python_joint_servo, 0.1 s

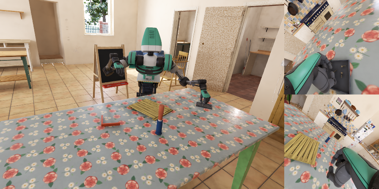R joints 53 54 -11 113 75 -79 -1, 552 -241 1009, 21 14 -97, 79 55 25, 1, tips 18 35 106, 18 59 108, 6 44 74, -10 40 66, -21 39 59. L joints 9 42 29 98 42 -75 -1, 486 545 777, 0 0 -100, -97 -25 0, 2, tips 17 -34 106, 19 -59 107, 6 -44 75, -10 -40 66, -21 -39 59. Torso joints 169. Base. Camera 1931 0 1424, -92 -3 -38, -6 100 6
right.servo_j([0.924, 0.948, -0.190, 1.974, 1.311, -1.373, -0.019])
right.gripper.move(0.001)
right.move_thumb(0.018, 0.035, 0.106)
right.move_index(0.018, 0.059, 0.108)
right.move_middle(0.006, 0.044, 0.074)
right.move_ring(-0.010, 0.040, 0.066)
right.move_little(-0.021, 0.039, 0.059)
left.servo_j([0.158, 0.735, 0.502, 1.716, 0.741, -1.302, -0.025])
left.gripper.move(0.002)
left.move_thumb(0.017, -0.034, 0.106)
left.move_index(0.019, -0.059, 0.107)
left.move_middle(0.006, -0.044, 0.075)
left.move_ring(-0.010, -0.040, 0.066)
left.move_little(-0.021, -0.039, 0.059)
torso.move(0.169)
base.move(0.000, 0.000, 0.000)

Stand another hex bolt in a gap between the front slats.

right.gripper.move(0.002)
right.move_thumb(0.018, 0.034, 0.106)
right.move_ring(-0.010, 0.041, 0.065)
left.servo_j([0.150, 0.722, 0.490, 1.704, 0.741, -1.275, -0.046])
left.gripper.move(0.001)
left.move_thumb(0.018, -0.034, 0.106)
left.move_ring(-0.010, -0.040, 0.065)
